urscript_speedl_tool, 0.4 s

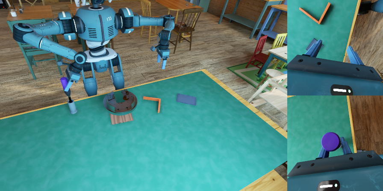R -428 662 797, -50 82 -29, -49 0 87, 35. L 160 624 1058, 0 100 0, -29 0 96, 81. Base. Camera 876, 4 66 75, 100 -6 0

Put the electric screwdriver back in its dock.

speedl(in_tool([-0.055, 0.000, 0.073, 0.00, 0.00, 0.00]), a=5) # right
rq_move(253) # right
speedl(in_tool([0.000, 0.000, 0.000, 0.00, 0.00, 0.00]), a=5) # left
rq_move(66) # left
set_base([0.000, 0.000, 0.000])
